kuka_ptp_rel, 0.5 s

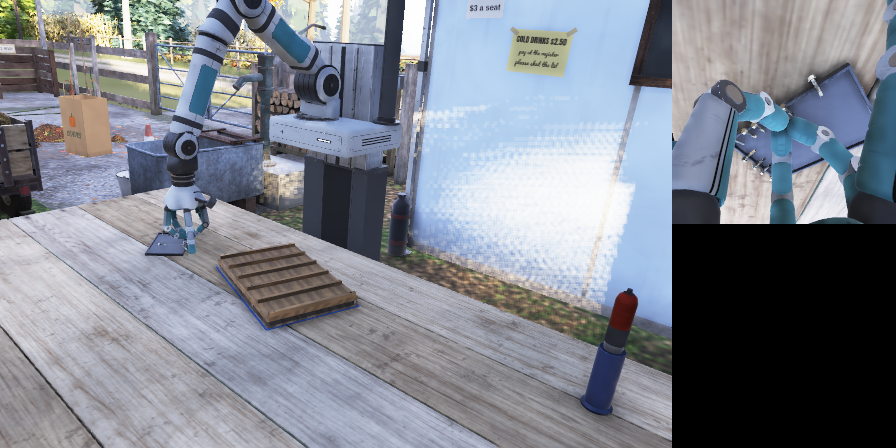R joints 3 46 111 0 22 40, 531 -26 786, 0 0 -100, 72 -69 0, 2, tips 0 -8 132, 102 -33 138, 7 8 134, -7 5 133, -102 -33 138. Torso joints 716. Base. Camera 1206 1059 1293, -72 -60 -34, -65 75 5

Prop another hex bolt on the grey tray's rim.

PTP_REL {A1 -1.26, A2 1.10, A3 -1.28, A4 0.01, A5 0.18, A6 1.25}
GRIP(0.0)
SET_ring({ring_x 1.0, ring_y 0.0, ring_z 0.0})
